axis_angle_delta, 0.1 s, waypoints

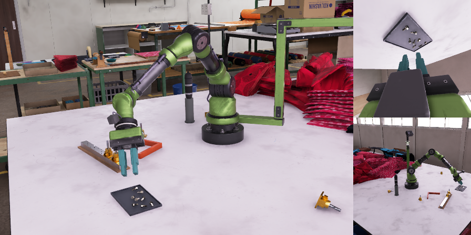R 552 -124 80, 54 31 -78, -34 93 13, 22. Camera 1451 399 540, -89 -36 -29, -37 93 -4

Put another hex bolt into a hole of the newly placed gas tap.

position: 3.5 6.8 -2.5; rotation: 0.06 -0.90 0.43 20.2
